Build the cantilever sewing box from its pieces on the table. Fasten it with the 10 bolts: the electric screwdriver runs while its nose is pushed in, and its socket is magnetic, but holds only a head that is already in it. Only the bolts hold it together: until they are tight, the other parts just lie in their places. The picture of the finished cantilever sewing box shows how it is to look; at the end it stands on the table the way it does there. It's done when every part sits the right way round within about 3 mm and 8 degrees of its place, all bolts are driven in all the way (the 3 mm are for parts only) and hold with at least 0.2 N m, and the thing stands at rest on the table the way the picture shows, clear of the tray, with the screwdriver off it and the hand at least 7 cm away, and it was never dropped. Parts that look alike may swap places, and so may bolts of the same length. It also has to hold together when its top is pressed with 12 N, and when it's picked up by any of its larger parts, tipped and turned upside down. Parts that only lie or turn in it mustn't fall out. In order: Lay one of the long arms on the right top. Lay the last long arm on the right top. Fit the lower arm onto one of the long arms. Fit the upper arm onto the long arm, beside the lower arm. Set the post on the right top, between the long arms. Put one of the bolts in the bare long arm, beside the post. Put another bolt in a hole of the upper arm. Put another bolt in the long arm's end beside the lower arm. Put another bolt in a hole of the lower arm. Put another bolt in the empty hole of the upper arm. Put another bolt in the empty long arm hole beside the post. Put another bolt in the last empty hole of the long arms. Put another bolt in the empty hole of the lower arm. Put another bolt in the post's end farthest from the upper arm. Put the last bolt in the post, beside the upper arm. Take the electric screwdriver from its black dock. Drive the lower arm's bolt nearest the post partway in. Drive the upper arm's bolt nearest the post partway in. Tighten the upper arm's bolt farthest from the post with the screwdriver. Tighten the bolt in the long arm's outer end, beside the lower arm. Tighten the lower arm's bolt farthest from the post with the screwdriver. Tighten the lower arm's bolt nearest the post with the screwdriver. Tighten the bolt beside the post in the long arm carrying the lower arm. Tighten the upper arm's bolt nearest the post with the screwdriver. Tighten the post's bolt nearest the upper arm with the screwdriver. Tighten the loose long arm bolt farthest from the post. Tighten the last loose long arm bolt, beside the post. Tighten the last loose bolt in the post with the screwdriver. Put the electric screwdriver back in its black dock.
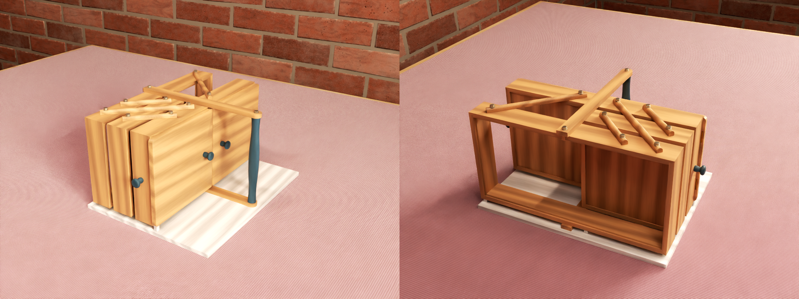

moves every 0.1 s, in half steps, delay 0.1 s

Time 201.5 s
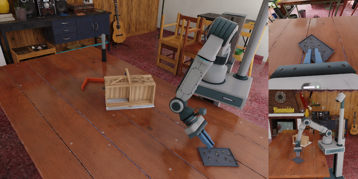C531 R593660398563558448436501423011e590546444

hold
hold
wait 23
R500500500500500500503
R502504499
R505510496500498500496
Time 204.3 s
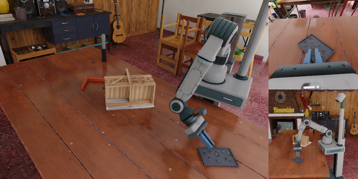C531 R593661398562558448436500424014e590547444

R512516491500496500500
R514522486500494500500
R514520486500494500500
R511516489
R511510494
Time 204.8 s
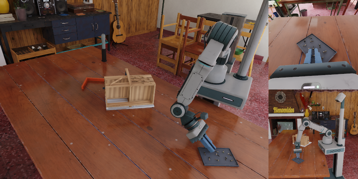C531 R595665396564558450439501421009e590551441

R509508497
R507504495
R505504496
R506502493
R508502493
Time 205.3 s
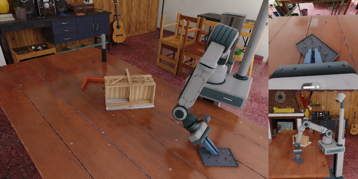C531 R597667395565558450439500421009e590552440

R510502492
R508504493e510506492
R506504493500500500497
hold
hold
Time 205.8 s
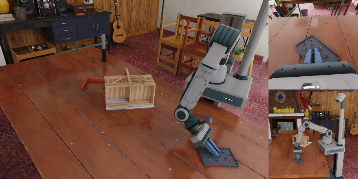C531 R599667393565558450439500421007e592552439

hold
R502504499500500500497
hold
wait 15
R500494500
R501480502501500502500
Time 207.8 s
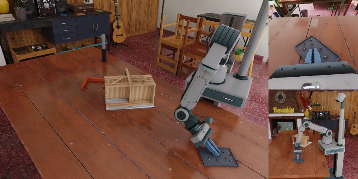C531 R599667393565557450439500421006e592552439

R488460513505496507500
R471446532512492515500
R451446552516490520500
R434456569515488524500
R423468580515488524500e511458530
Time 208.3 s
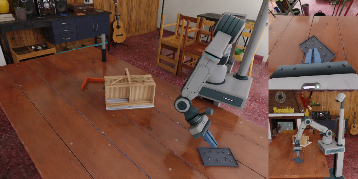C531 R592656400560568458443500418006e596539446

R424470582515488524500
R426470581517488523500
R426468581515488524500
R423468580515488524500
R425468579514488525500e510474522
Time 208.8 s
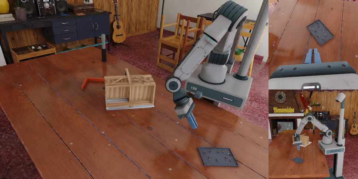C531 R573648421548584473451500413006e598530454

R425468579514486525500
R425464579514486527500
R420462579512488527500
R421462581512488527500
R420464583512488527500
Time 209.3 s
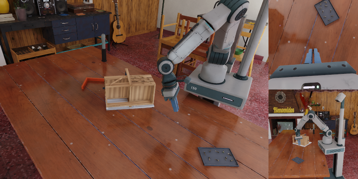C531 R553639441529595487461499408006e600523461

R420464583512488527500e503484520
R421462581510488526500
R423462575510488526500
R422460576509488529500
R420458577509488529500
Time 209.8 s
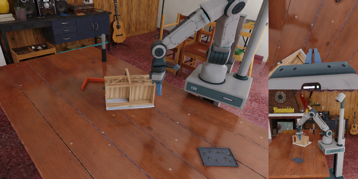C531 R533629461507600498471500404006e600518467

R420462579509488529500e496488523
R421470581509488529500
R421480581506488528500
R417488582506488528500
R415496581505488530500
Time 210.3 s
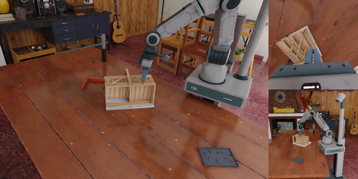C531 R513621481483598503481500402006e596516474

R414502579505488530500
R421504574503488526500
R429508567503490525500
R451514546503492518500
R476522522500496513500
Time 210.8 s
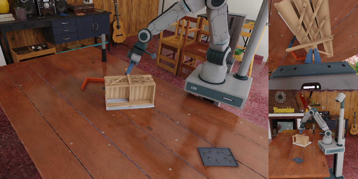C531 R493622500460592503491500400006e585516485

R494520502
R500512500
hold
R500500500
hold
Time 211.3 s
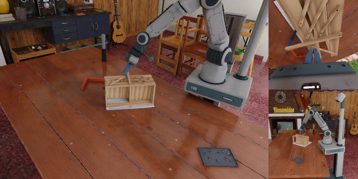C531 R491625501457590503492500400006e584516486

hold
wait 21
R502504499
R503510501
R503512501
R501510502
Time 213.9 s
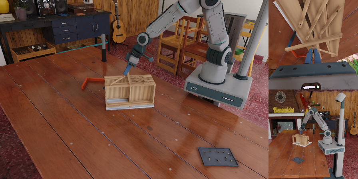C531 R492626501457590503492500400006e583517487

R502506499e498504494
R500506500
R500504500
hold
hold
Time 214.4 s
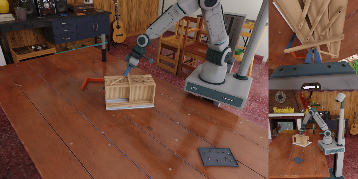C531 R492628502457590503492500400006e582517486

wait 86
R500502500
R500504500
R502506499
R502506499500500500505
hold
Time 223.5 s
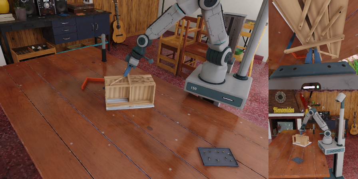C531 R492629501457590503492499400006e582517486

hold
hold
R500494500
R500480500
R506468493500504496500
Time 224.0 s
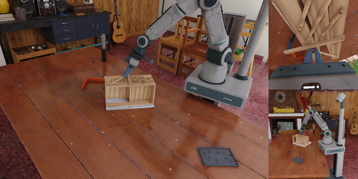C531 R492628501457590503492500400011e583517486

R521462482500512487500
R536468465497520480500
R556484449495526474500
R569498440494528472500
R575504432494528472500
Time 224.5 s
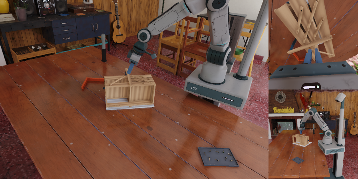C531 R501621494471596506478499403011e591518475

R576504429492528473500
R575504427491530471500e529510464
R575508427490530472500
R573516428488528474500
R574524430485528476500
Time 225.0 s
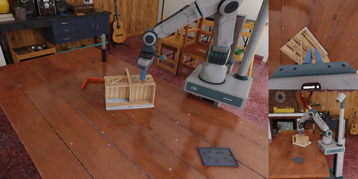C531 R520623476495600503453500412011e599519467

R570530431482528475500
R568536430482528475500e502510482
R566538431483528477500
R565538429482528479500
R563538429480528480500
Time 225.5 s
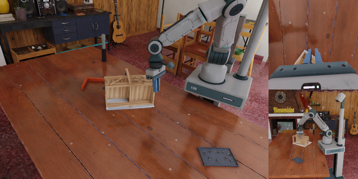C531 R538631458515598487433500426011e600521463

R564538431478528481500
R564538431478528481500
R563538429477528483500e497508491
R561538428475528484500
R560538426475530486500
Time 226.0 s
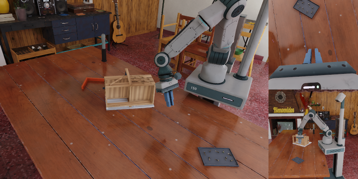C531 R554641440524590464417500445011e599523461

R558536427474530486500
R560534426474528488500e498518477
R561534428472528489500
R563534428473528491500
R560536431471528491500
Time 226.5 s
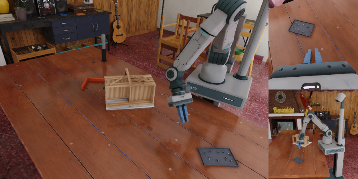C531 R570651421522576439405501467011e598528456

R558536433472528493500e511546449
R557532434473528495500
R549526443476524498500
R533524462483516500500
R516520479489510500500
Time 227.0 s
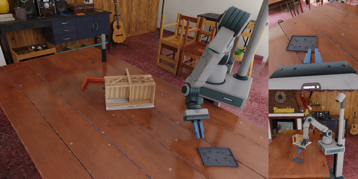C531 R584659405509560420401500490011e601539444

hold
R501504497
hold
hold
hold
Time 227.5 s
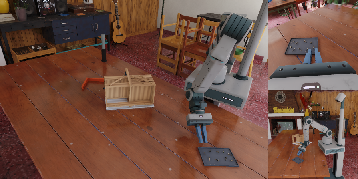C531 R585661404507557418400500492011e601542442

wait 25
R501500497
R501504491
R501512480500502500500
R502520471
R503522469
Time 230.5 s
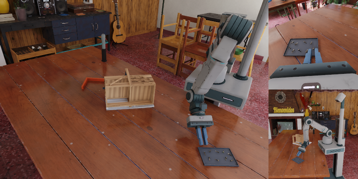C531 R585663400506557418400500493011e602544440

R503518473
R502514482
R500510489
R499506492
R499504492
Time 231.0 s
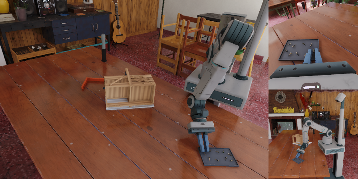C531 R585666395506557418400501493011e602547438

R500504494
hold
R499504498
R500504500502502499497
hold
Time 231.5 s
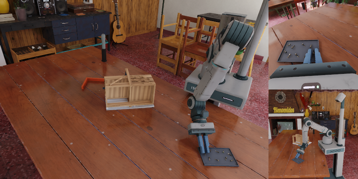C531 R585667394506557418400501494007e603547438

R501504502502500499497
hold
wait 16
R501502502
R501492502
R501478502503498501500
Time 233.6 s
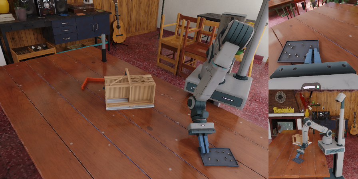C531 R585666395506558419400501494006e603547438

R498462507507490502500
R494456517516480503500
R483458534522472502500
R472468551525468504500e487450545
R465474562524468506500
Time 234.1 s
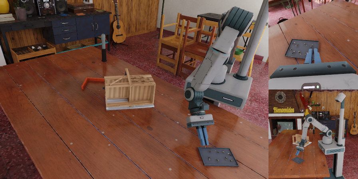C531 R583657401518568429403500476006e602534448

R462476563524468508500
R461474561524468508500
R461474561523468511500
R461472561523468511500
R462472563522468513500
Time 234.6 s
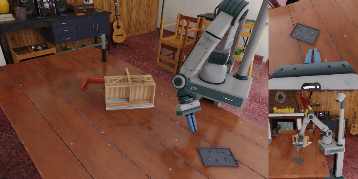C531 R573650417528583451413500450006e600526457

R461474561522468513500
R461476561520468514500e515488507
R460476560521468516500
R460474560519468516500
R458472558517470517500
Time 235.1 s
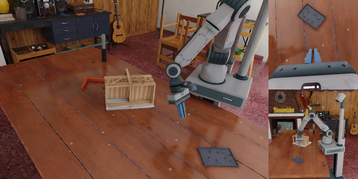C531 R562643432526593474430500428006e603522460

R455474562518470519500
R457474561516468520500
R458472560514468520500
R457470561512468521500
R454472560513468523500
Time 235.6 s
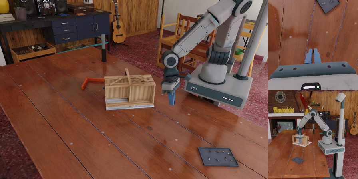C531 R551636448514599492452500412006e606518465

R455472557513468523500
R455472557510468522500e516484520
R453470558508470522500
R453470556506470523500
R454470555505470526500
